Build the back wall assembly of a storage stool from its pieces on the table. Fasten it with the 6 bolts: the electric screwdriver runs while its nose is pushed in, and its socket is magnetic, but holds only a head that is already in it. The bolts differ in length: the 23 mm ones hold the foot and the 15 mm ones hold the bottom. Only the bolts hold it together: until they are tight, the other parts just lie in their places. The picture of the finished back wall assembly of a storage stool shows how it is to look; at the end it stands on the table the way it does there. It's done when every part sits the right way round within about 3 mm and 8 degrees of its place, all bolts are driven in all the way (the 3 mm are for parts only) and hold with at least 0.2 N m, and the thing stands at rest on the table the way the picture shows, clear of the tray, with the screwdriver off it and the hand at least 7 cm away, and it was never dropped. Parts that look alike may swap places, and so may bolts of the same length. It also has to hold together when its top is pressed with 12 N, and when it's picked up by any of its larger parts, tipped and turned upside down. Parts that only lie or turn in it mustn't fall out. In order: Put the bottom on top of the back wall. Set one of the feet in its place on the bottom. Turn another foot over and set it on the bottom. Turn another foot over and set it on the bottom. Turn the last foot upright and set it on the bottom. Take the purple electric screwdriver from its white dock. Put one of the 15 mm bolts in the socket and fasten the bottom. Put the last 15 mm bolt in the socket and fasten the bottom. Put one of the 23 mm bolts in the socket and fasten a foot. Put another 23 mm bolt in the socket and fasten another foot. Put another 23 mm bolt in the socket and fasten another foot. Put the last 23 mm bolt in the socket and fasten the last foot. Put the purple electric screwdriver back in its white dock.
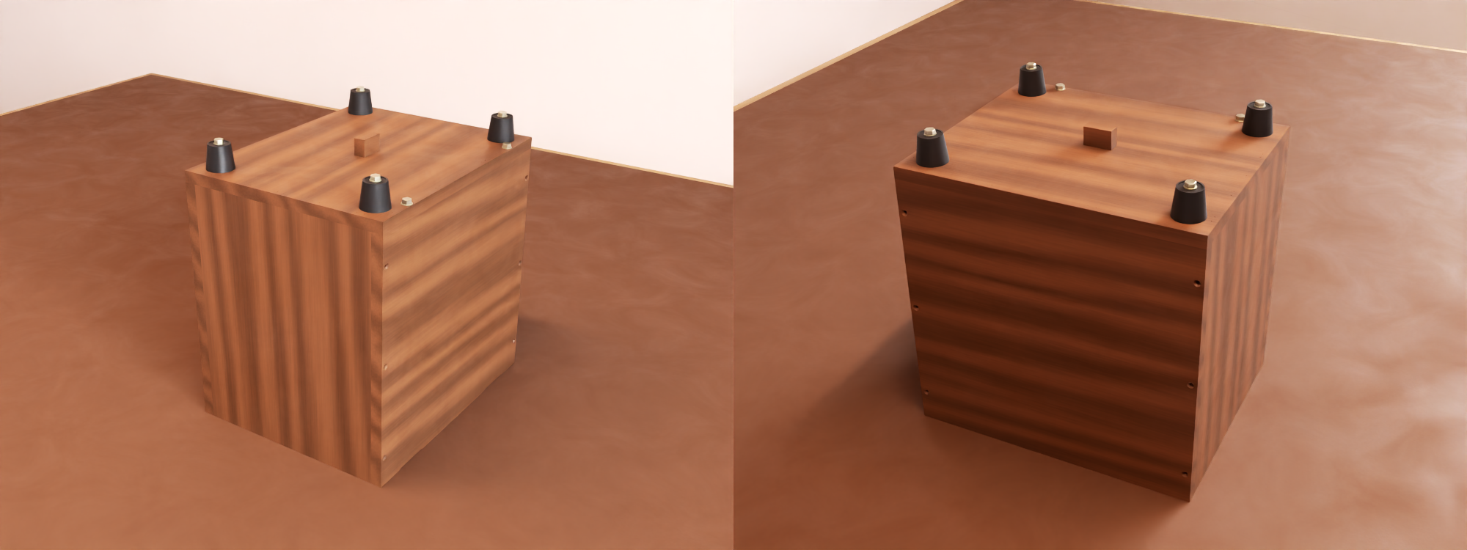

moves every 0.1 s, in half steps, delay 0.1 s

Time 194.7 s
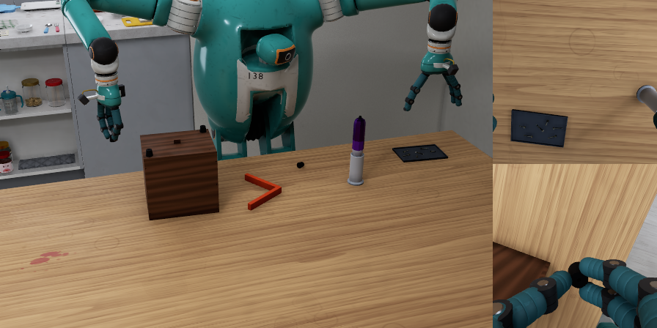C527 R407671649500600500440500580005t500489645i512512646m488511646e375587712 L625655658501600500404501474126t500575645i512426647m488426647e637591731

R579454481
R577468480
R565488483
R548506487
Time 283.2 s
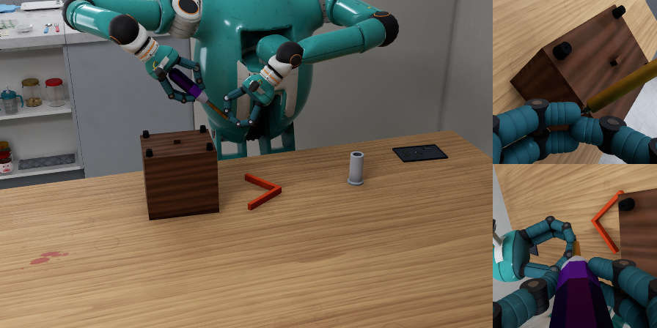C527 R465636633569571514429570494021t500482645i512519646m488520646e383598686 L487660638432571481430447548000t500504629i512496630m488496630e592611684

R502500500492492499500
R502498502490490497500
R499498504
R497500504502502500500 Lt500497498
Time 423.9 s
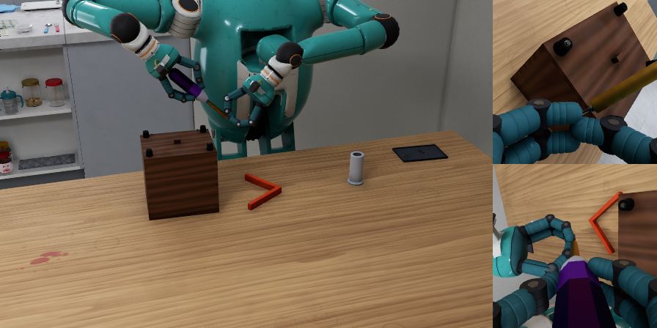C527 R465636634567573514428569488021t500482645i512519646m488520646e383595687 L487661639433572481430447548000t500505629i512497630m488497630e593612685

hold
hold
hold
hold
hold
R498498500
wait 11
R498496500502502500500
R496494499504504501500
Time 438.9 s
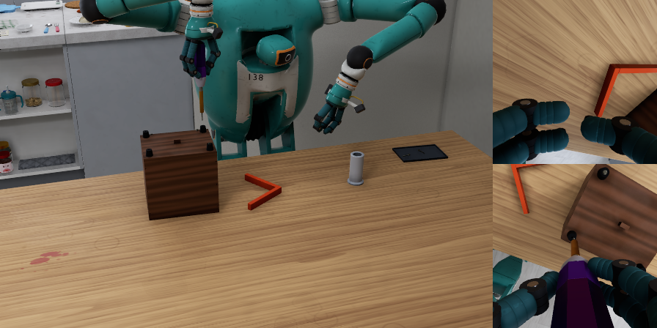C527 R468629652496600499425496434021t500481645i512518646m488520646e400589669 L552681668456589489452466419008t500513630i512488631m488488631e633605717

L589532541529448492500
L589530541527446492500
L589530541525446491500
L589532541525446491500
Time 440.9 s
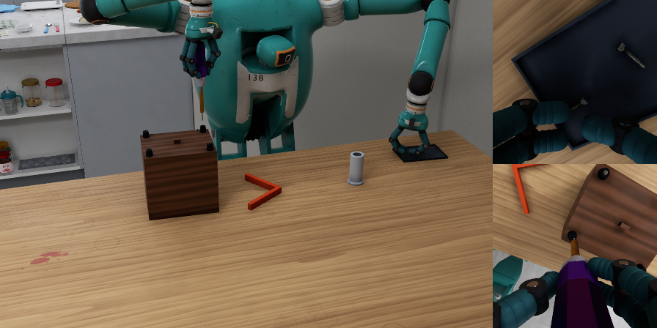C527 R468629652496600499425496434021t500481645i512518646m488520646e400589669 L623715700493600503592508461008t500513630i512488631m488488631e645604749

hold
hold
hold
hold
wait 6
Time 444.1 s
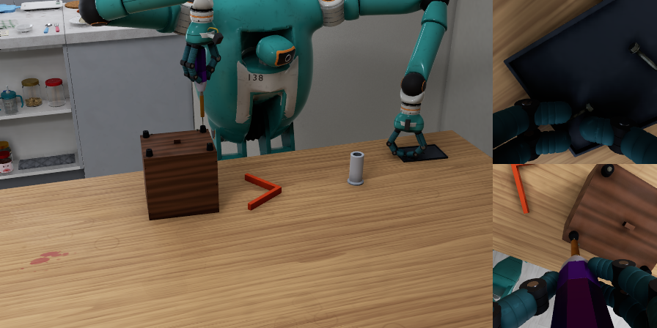C527 R468633653496600499425496434021t500481645i512518646m488520646e400591669 L622717700497600492593500463004t500511630i512490630m488491629e645605752

R502504498 Lt500496500i500504501m500503502
R502502498e500496502 Lt500499499i500501500m500499501
Lt500498498i500502499m500501500
R500502500 Lt500496497i500504498m500503499
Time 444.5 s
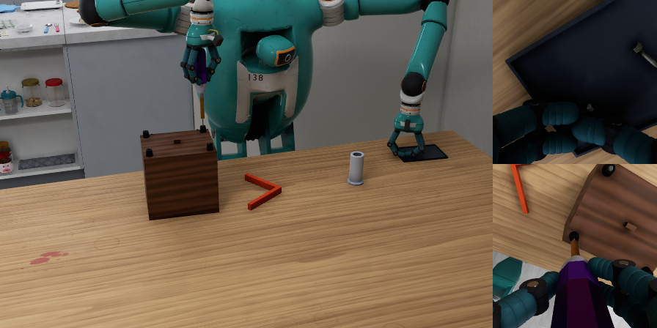C527 R468634653496600499425496434020t500481645i512518646m488520646e399591669 L622718700497600492593500463000t500507629i512495630m488495629e645605752

hold
Li500503499
R502500500 Lt500499500i500501500m500500501
L504500499
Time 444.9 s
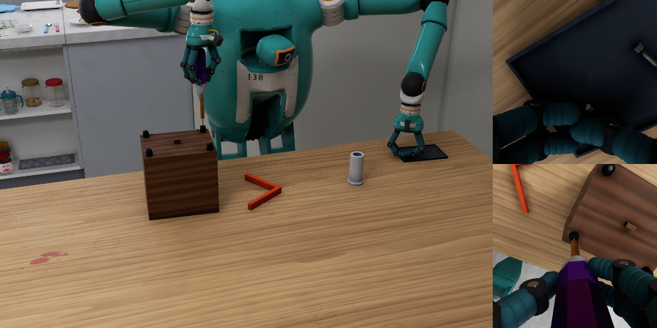C527 R468634653496600499425496434020t500481645i512518646m488520646e399591670 L622718700497600492593500463000t500505628i512495629m488496629e645605752

L504494499
L502486498i500502500
L500480498m500501500
L500484498t500498499
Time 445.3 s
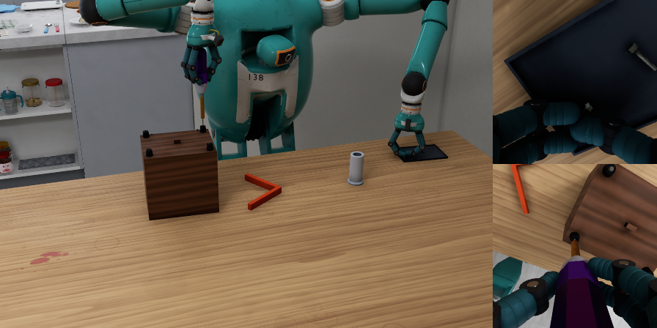C527 R468634653496600499425496434020t500481645i512518646m488520646e400591669 L622716700497600492593500463000t500505629i512495630m488496630e645604753

L500492500i500502499
hold
hold
Lm500502499
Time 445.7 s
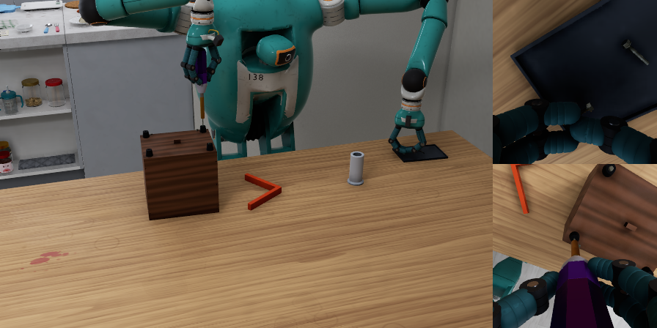C527 R468634653496600499425496434020t500481645i512518646m488520646e399591669 L622714700497600492593500463000t500505629i512496630m488496630e645603754

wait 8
R500498500
R500494500
R500492498
hold
hold
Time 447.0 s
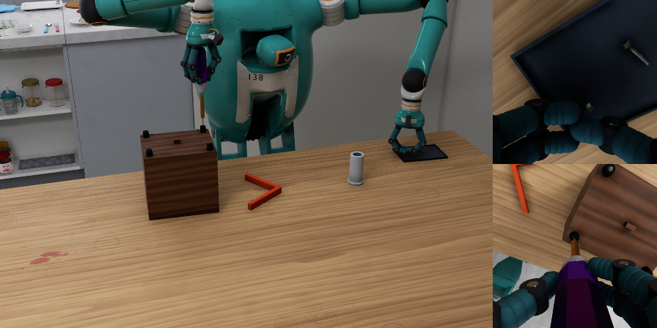C527 R468633653496600499425496434021t500481645i512518646m488520646e400590669 L622714700497600492593500463000t500505629i512496630m488496630e645603754

R500500500
R500504500
R500506500
R500504500
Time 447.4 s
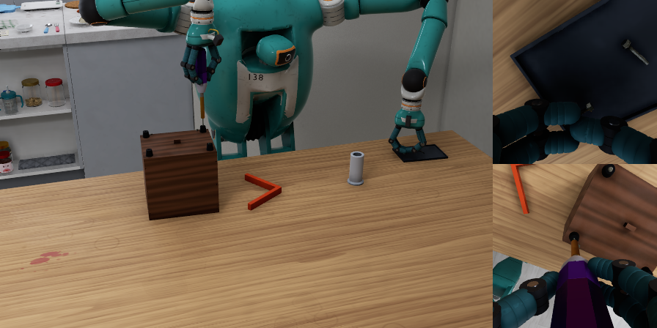C527 R468634653496600499425496434021t500481645i512518646m488520646e400591669 L622714700497600492593500463000t500505629i512496630m488496630e645603754

R500502500
hold
hold
hold
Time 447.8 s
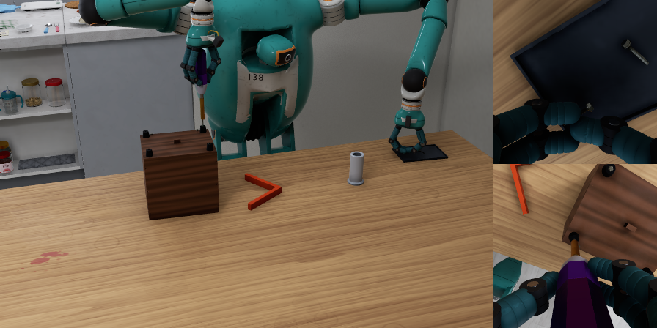C527 R468634652496600499425496434021t500481645i512518646m488520646e399591669 L622714700497600492593500463000t500505629i512496630m488496630e645603754

hold
hold
hold
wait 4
Ri500479492
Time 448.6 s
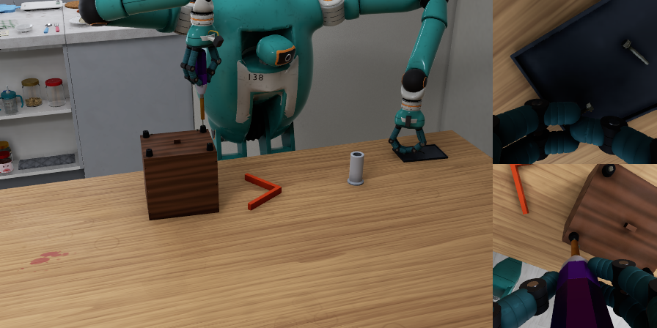C527 R468634652496600499425496434021t500481645i512518646m488520646e399591669 L622714700497600492593500463000t500505629i512496630m488496630e645603754

hold
hold
hold
hold
R500502500
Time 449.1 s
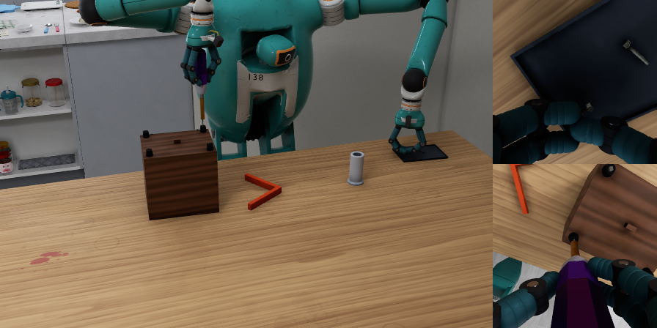C527 R468634652496600499425496434021t500481645i512518646m488520646e399591669 L622714700497600492593500463000t500505629i512496630m488496630e645603754

R500506502
R500508502
R500508500
R500510500
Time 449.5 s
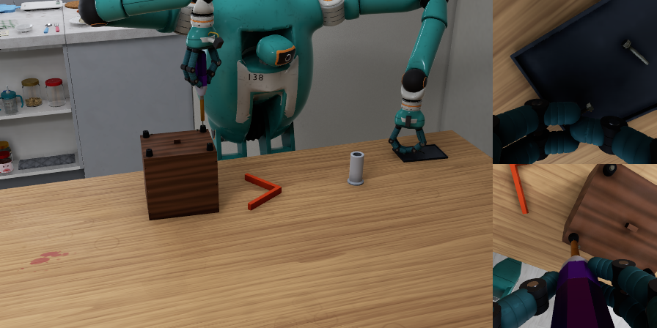C527 R468636653496600499425496434021t500481645i512518646m488520646e399591670 L622714700497600492593500463000t500505629i512496630m488496630e645603754

R500510500
R500510500
R500508500
R498512500
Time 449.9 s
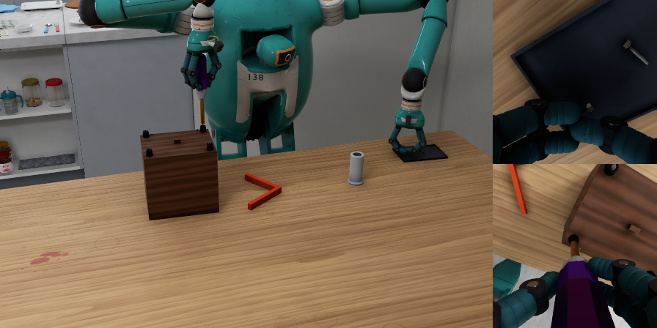C527 R468638653496600499425496434020t500481645i512518646m488520646e399592669 L622714700497600492593500463000t500505629i512496630m488496630e645603754

R498512500 L500500500
R498512502
hold
R500510500
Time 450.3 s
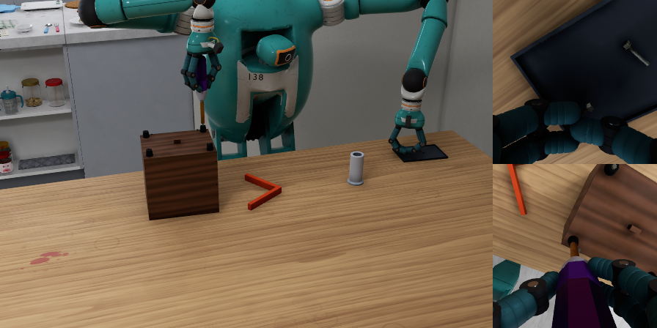C527 R468639653496600498425496434020t500482645i512518646m488520646e399593670 L622714700497600492593500463000t500505629i512496630m488496630e645603754

hold
hold
R498510502
hold
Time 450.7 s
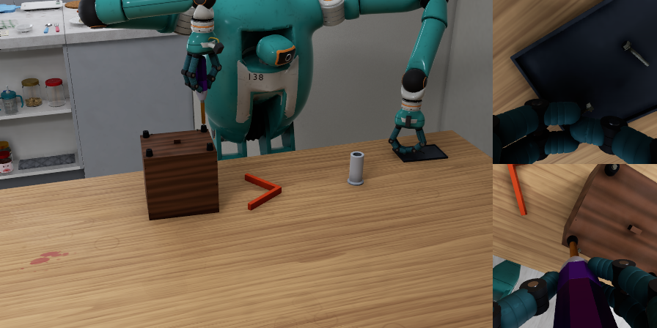C527 R468639652496600498425496434020t500482645i512518646m488520646e399593669 L622714700497600492593500463000t500505629i512496630m488496630e645603754

hold
R500512500
hold
hold
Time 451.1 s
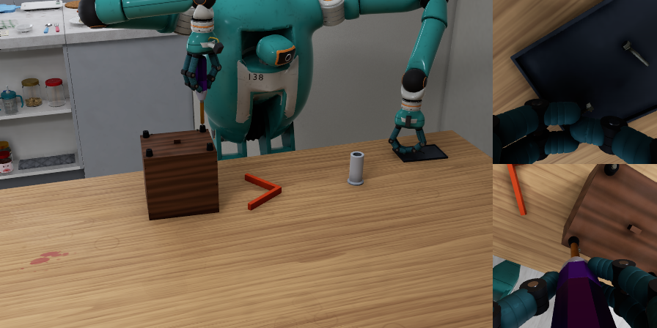C527 R468639652496600498425496434020t500482645i512518646m488520646e399593669 L622714700497600492593500463000t500505629i512496630m488496630e645603754

hold
R498510502
hold
hold
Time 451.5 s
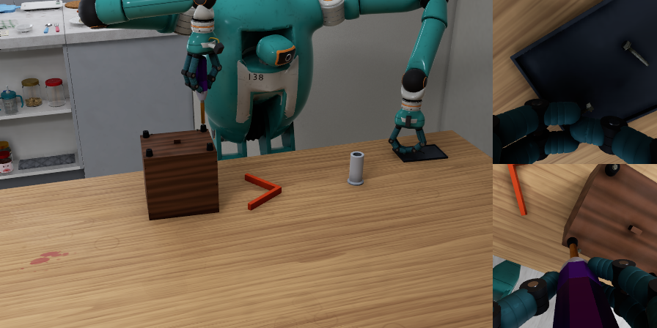C527 R468639653496600498425496434020t500482645i512518646m488520646e399593669 L622714700497600492593500463000t500505629i512496630m488496630e645603754

hold
hold
hold
hold
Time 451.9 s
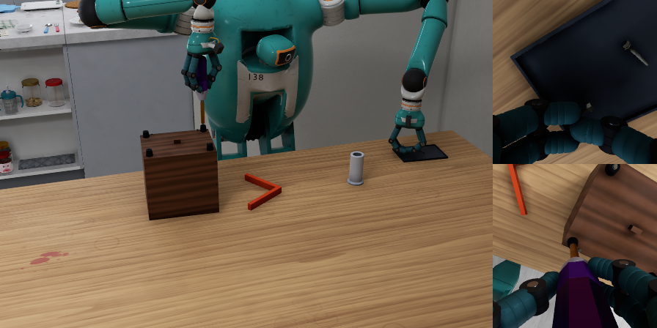C527 R468639653496600498425496434020t500482645i512518646m488520646e399593669 L622714700497600492593500463000t500505629i512496630m488496630e645603754

hold
hold
hold
hold
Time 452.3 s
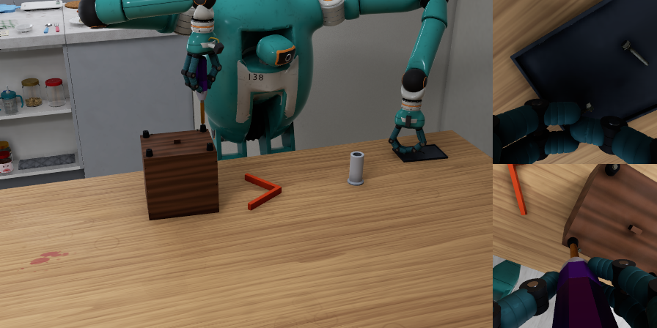C527 R468639653496600498425496434020t500482645i512518646m488520646e399593669 L622714700497600492593500463000t500505629i512496630m488496630e645603754

hold
Ri500479491
hold
R498508500
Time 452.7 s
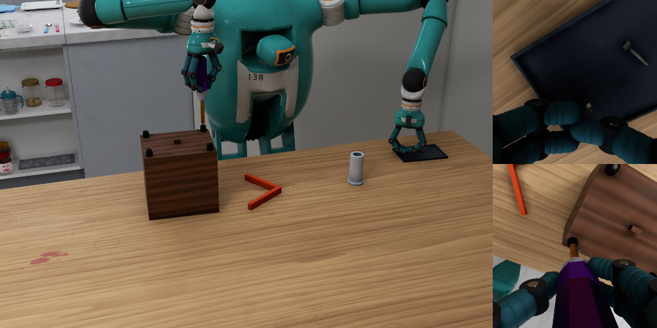C527 R468639653496600498425496434020t500482645i512518646m488520646e399593669 L622714700497600492593500463000t500505629i512496630m488496630e645603754

R498504500
R500500500
R500498500
R498498502
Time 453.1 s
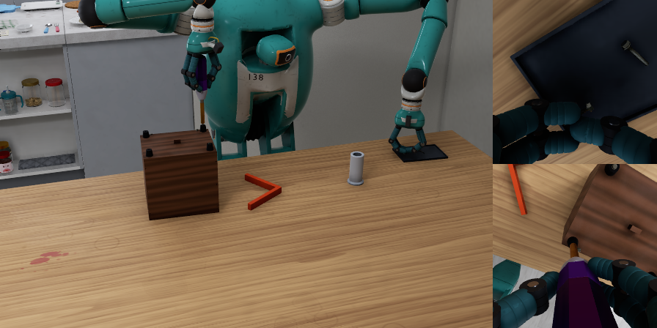C527 R468638653496600498425496434020t500481645i512518646m488520646e399593669 L622714700497600492593500463000t500505629i512496630m488496630e645603754

R498498502
hold
hold
hold
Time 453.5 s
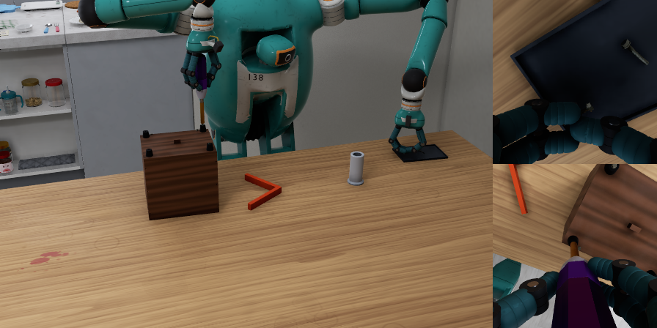C527 R468638653496600499425496434021t500481645i512518646m488520646e399592670 L622714700497600492593500463000t500505629i512496630m488496630e645603754

hold
hold
hold
hold
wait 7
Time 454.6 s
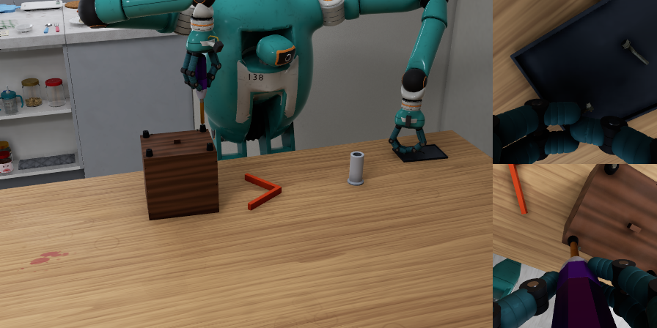C527 R468638653496600499425496434021t500481645i512518646m488520646e399592670 L622714700497600492593500463000t500505629i512496630m488496630e645603754

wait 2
R500498500
R502496500
R502492498
R500490500
R500492500
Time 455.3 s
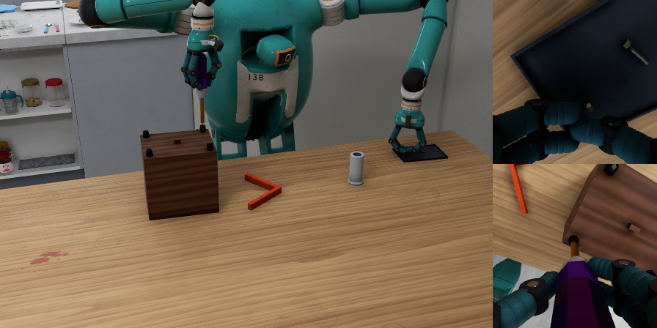C527 R468637653496600499425496434021t500481645i512518646m488520646e399592669 L622714700497600492593500463000t500505629i512496630m488496630e645603754

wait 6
Rt500526487
hold
hold
hold
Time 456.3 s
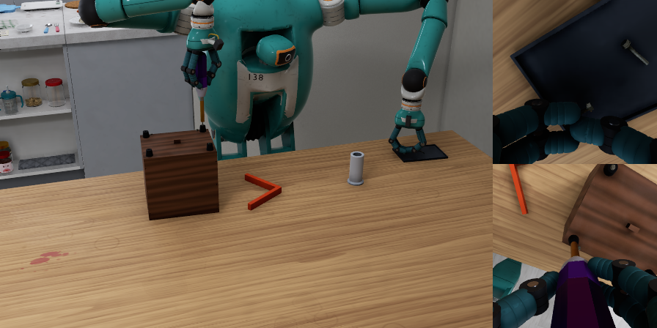C527 R468636653496600499425496434021t500481645i512518646m488520646e399592669 L622714700497600492593500463000t500505629i512496630m488496630e645603754

hold
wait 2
R500500498
R503502496
R503504496
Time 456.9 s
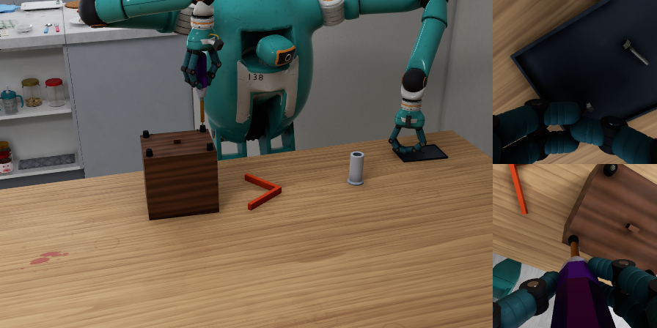C527 R468637652496600499425496434021t500481645i512518646m488520646e399592669 L622714700497600492593500463000t500505629i512496630m488496630e645603754

R500506498
R500508498
R500510500
R500514500m500477491
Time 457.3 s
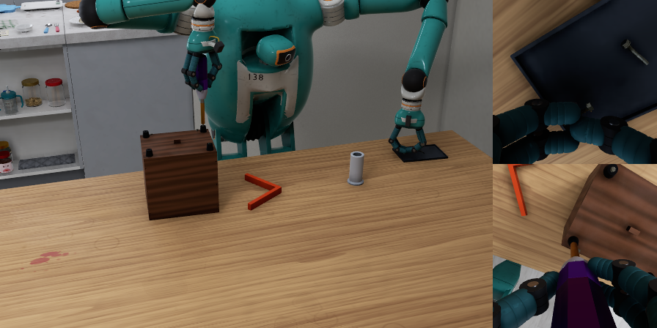C527 R469638652496600498425496434021t500481645i512518646m488520646e399593669 L622714700497600492593500463000t500505629i512496630m488496630e645603754

R498514500
R498512500
Rt500526488
hold
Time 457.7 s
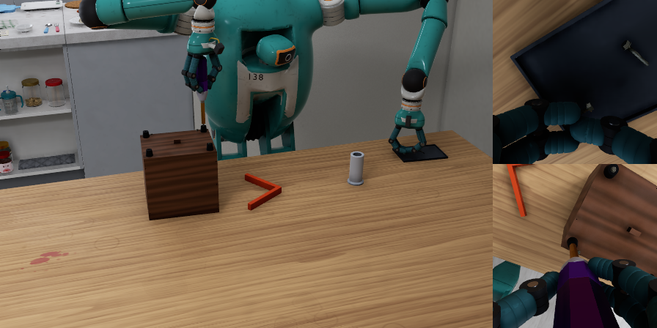C527 R469639652496600498425496434020t500482645i512518646m488520646e399593669 L622714700497600492593500463000t500505629i512496630m488496630e645603754

R500510500
hold
hold
R498510502
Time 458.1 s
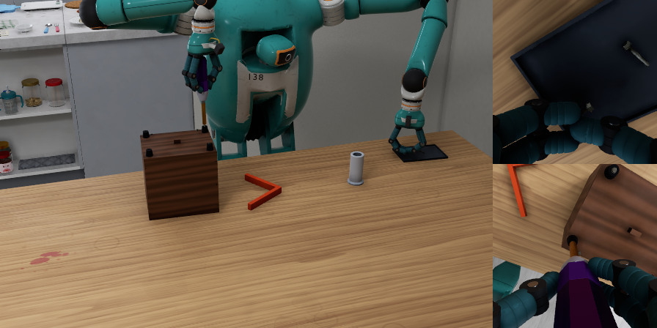C527 R469639652496600498425496434020t500482645i512518646m488520646e399593669 L622714700497600492593500463000t500505629i512496630m488496630e645603754

hold
hold
hold
R500510502
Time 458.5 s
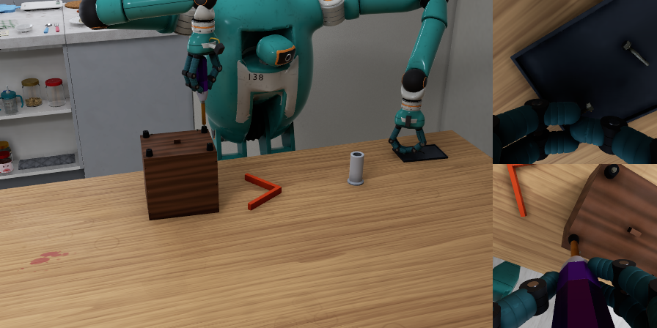C527 R469639652496600498425496434020t500481645i512518646m488520646e399593669 L622714700497600492593500463000t500505629i512496630m488496630e645603754

hold
hold
hold
hold
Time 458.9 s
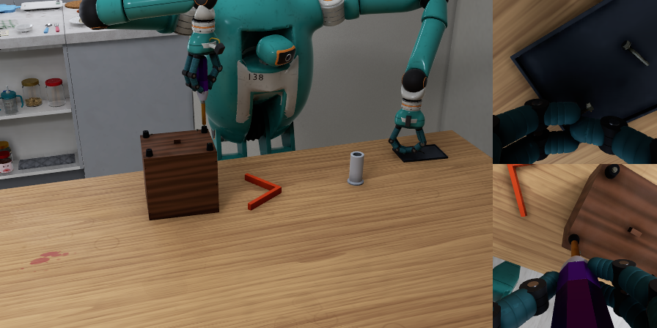C527 R469639652496600498425496434020t500481645i512518646m488520646e399593669 L622714700497600492593500463000t500505629i512496630m488496630e645603754

hold
R498510500502500500500
hold
hold
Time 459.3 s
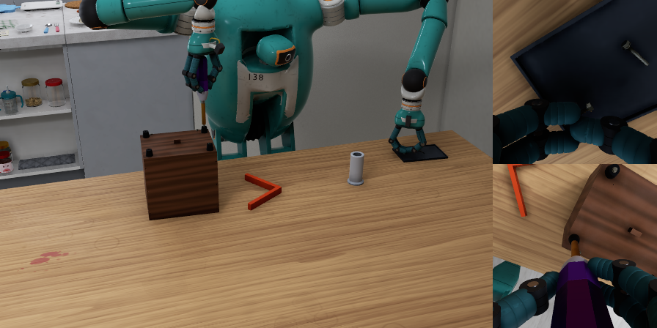C527 R469639652496600498426496433020t500481645i512518646m488520646e399593669 L622714700497600492593500463000t500505629i512496630m488496630e645603754

hold
hold
hold
hold
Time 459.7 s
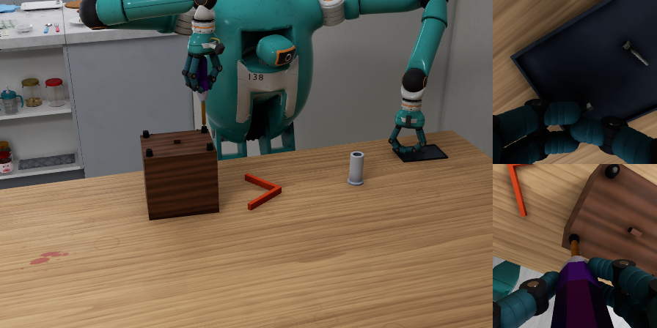C527 R469639652496600498426496433021t500481645i512518646m488520646e399593669 L622714700497600492593500463000t500505629i512496630m488496630e645603754

hold
hold
hold
R498508502
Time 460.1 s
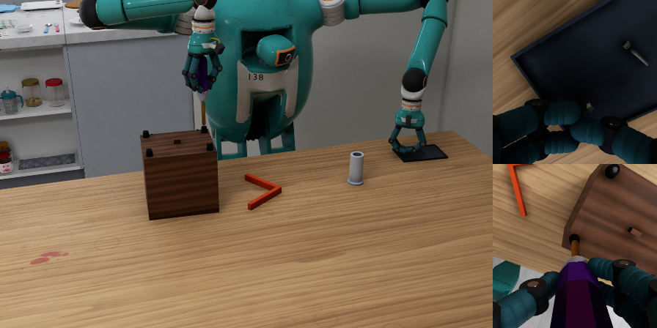C527 R469639652496600498425496433021t500481645i512518646m488520646e399593669 L622714700497600492593500463000t500505629i512496630m488496630e645603754

R498506502
R500500500
R500496500
R500496500
